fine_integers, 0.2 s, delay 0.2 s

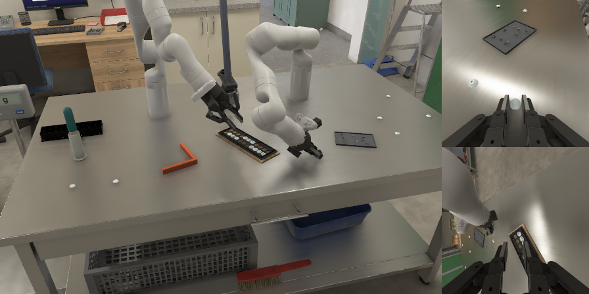R 495 -96 170, 29 58 -76, -11 -77 -63, 26. L 554 189 25, -22 68 -70, 95 31 0, 21. Camera 1579 -364 778, -82 17 -54, 21 98 -2
49538,-9595,16961,-24439,2661,-3221,2579,55404,18935,2546,-14346,-19703,-5997,2118

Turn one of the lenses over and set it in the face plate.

49541,-9593,16960,-24439,2659,-3221,2579,55411,18986,2453,-14346,-19703,-5997,1450
